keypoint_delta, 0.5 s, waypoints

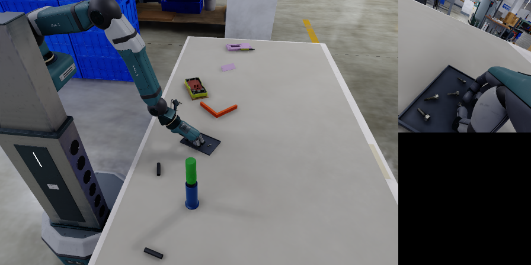R -18 788 823, 19 96 22, 83 -3 -56, 4, tips 18 34 106, 18 61 108, 6 43 74. Base. Camera 1551, 0 66 75, 100 0 0

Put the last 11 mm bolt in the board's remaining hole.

R499505500496499502504499497t500500500i500500500m500500500 B500500500
